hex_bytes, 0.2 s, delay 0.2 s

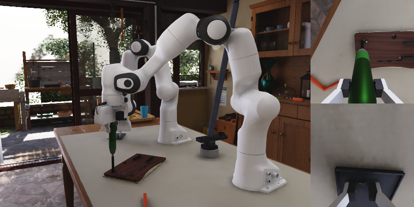R -270 467 1777, 0 100 0, -100 0 0, 18. L -193 268 1146, -3 100 2, 46 0 89, 33. Camera 487, 0 14 99, 100 1 0

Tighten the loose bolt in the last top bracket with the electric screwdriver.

802801812800800800C74800800800800800800FFF
